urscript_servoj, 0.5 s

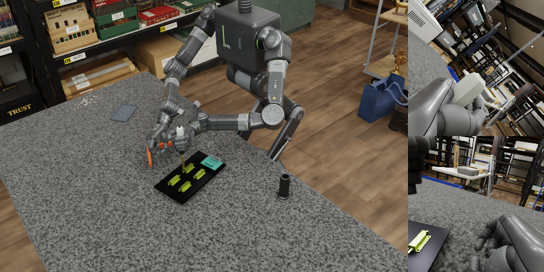R joints 53 1 -66 61 7 -33 77, 625 137 66, 26 51 -82, 94 5 33, 2, tips 18 34 107, 19 59 108, 6 43 74, -10 40 66, -22 39 59. L joints 41 34 -61 90 130 68 4, 638 222 204, 95 -29 7, -28 -95 -11, 0, tips 35 -65 102, 21 -40 65, 5 -38 66, -10 -35 61, -22 -33 58. Torso joints 293. Base. Camera 1222 1295 1155, -46 -64 -61, -78 62 -5
servoj([0.9313, 0.0189, -1.1538, 1.0622, 0.1166, -0.5728, 1.3382]) # right
rq_move(251) # right
set_thumb([0.018, 0.034, 0.107]) # right
set_index([0.019, 0.059, 0.108]) # right
set_middle([0.006, 0.043, 0.074]) # right
set_ring([-0.010, 0.040, 0.066]) # right
set_little([-0.022, 0.039, 0.059]) # right
servoj([0.7222, 0.5864, -1.0645, 1.5776, 2.2752, 1.1955, 0.0778]) # left
rq_move(255) # left
set_thumb([0.035, -0.065, 0.102]) # left
set_index([0.021, -0.040, 0.065]) # left
set_middle([0.005, -0.038, 0.066]) # left
set_ring([-0.010, -0.035, 0.061]) # left
set_little([-0.022, -0.033, 0.058]) # left
set_torso([0.293])
set_base([0.000, 0.000, 0.0000])

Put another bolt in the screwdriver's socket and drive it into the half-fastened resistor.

servoj([0.9320, 0.0177, -1.1540, 1.0601, 0.1173, -0.5721, 1.3377]) # right
set_thumb([0.018, 0.035, 0.107]) # right
set_middle([0.006, 0.044, 0.074]) # right
servoj([0.7237, 0.5845, -1.0658, 1.5734, 2.2790, 1.1933, 0.0728]) # left
set_thumb([0.034, -0.065, 0.102]) # left
set_index([0.020, -0.047, 0.057]) # left
set_middle([0.005, -0.048, 0.060]) # left
set_ring([-0.010, -0.042, 0.055]) # left
set_little([-0.022, -0.040, 0.049]) # left
set_base([0.000, 0.000, 0.0002])
